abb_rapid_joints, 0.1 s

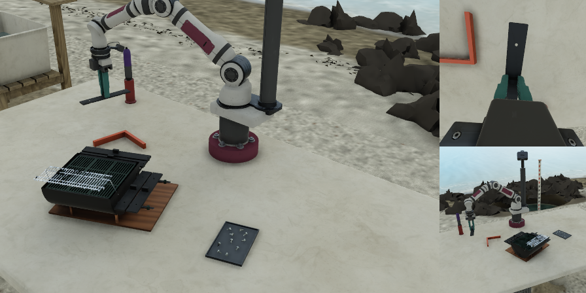R joints 72 47 70 -21 74 -82, 153 -479 128, -1 -1 -100, -18 -98 1, 17. Camera 1178 902 839, -68 -55 -49, -64 77 1
MoveAbsJ [72.0,46.9,70.4,-21.2,73.5,-81.6], vmax, fine, tool0;
g_MoveTo 16.7;

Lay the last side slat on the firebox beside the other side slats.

MoveAbsJ [66.3,45.6,71.1,-20.7,74.5,-79.5], vmax, fine, tool0;
g_MoveTo 0.5;
